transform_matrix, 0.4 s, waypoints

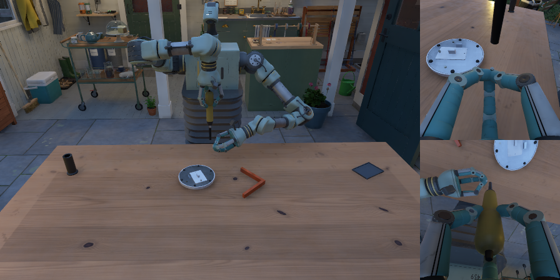R 418 -13 1061, -5 0 -100, -25 -97 1, 23, tips 0 -20 145, 17 9 145, -16 9 146. L 411 11 838, 30 -90 -33, -71 -44 55, 0, tips 0 5 143, 5 0 143, -5 -4 143. Base. Camera 1532 -4 1545, -86 -1 -51, 0 100 -1
right matrix: 0.967 -0.249 -0.046 0.418 -0.249 -0.968 0.000 -0.013 -0.045 0.012 -0.999 1.061; gripper: 0.023; thumb: 0.000 -0.020 0.145; index: 0.017 0.009 0.145; middle: -0.016 0.009 0.146
left matrix: 0.637 -0.709 0.302 0.411 -0.065 -0.440 -0.896 0.011 0.768 0.551 -0.327 0.838; gripper: 0.000; thumb: 0.000 0.005 0.143; index: 0.005 0.000 0.143; middle: -0.005 -0.004 0.143
base: 0.000 0.000 0.000

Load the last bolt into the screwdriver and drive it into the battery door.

right matrix: 0.967 -0.249 -0.045 0.417 -0.249 -0.968 0.000 -0.013 -0.044 0.012 -0.999 1.062; gripper: 0.008; thumb: 0.002 0.010 0.127; index: -0.016 -0.014 0.118; middle: 0.012 -0.009 0.126
left matrix: 0.635 -0.711 0.301 0.416 -0.066 -0.438 -0.896 -0.001 0.770 0.549 -0.325 0.838; gripper: 0.032; thumb: 0.000 -0.017 0.127; index: -0.024 0.014 0.116; middle: 0.024 0.014 0.115
